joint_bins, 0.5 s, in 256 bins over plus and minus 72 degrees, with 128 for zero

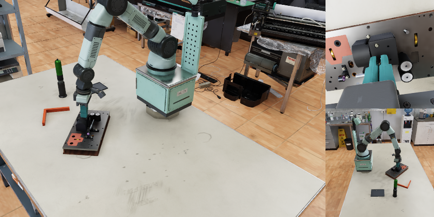R joints 4 43 -3 116 -4 17 42, 438 -90 107, 6 -6 -100, -70 -72 0, 6. Camera 1001 1020 933, -59 -60 -54, -74 68 5

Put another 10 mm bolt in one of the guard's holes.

128 126 128 129 128 129 128 14
